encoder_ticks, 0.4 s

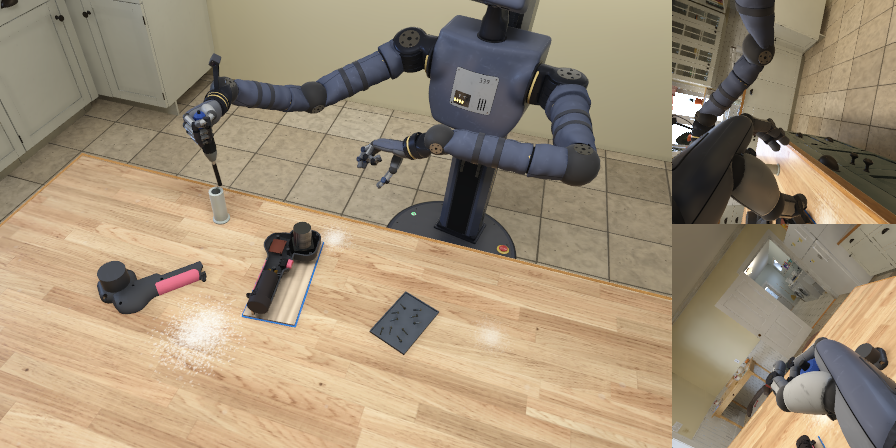R joints 61 39 -8 55 92 -48 37, 760 -410 324, 49 87 1, 87 -49 1, 0, tips 37 64 102, 20 40 70, 5 38 70, -9 34 68, -23 33 68. L joints 91 23 -91 103 95 -34 -45, 483 -127 138, 43 -36 -83, 41 89 -17, 64, tips 15 -7 124, 24 -86 125, 6 -86 126, -10 -40 66, -21 -39 60. Torso joints 549. Base. Camera 1459 354 1016, -61 -37 -70, -52 85 0
2743,2492,1956,2671,3097,1507,2465,0,37,64,102,20,40,70,5,38,70,-9,34,68,-23,33,68,3078,2309,1018,3223,3124,1665,1534,64,15,-7,124,24,-86,125,6,-86,126,-10,-40,66,-21,-39,60,549,0,0,2048

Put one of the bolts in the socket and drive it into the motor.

2757,2503,1937,2681,3072,1502,2509,0,34,77,93,20,45,52,5,44,50,-10,40,47,-22,38,46,3078,2310,1018,3225,3123,1666,1535,64,15,-7,124,24,-87,125,6,-86,126,-10,-40,66,-21,-39,59,549,0,0,2048
